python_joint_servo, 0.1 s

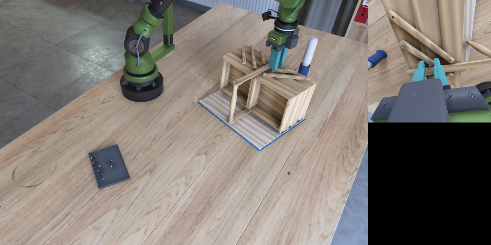R joints -36 32 -23 76 -14 89 3, 453 177 956, 0 0 -100, -27 -96 0, 20. Camera 708 -728 1533, -41 59 -69, 82 57 1
arm.servo_j([-0.635, 0.551, -0.403, 1.318, -0.245, 1.557, 0.051])
arm.gripper.move(0.020)

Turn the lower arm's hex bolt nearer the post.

arm.servo_j([-0.572, 0.548, -0.307, 1.310, -0.298, 1.559, -0.309])
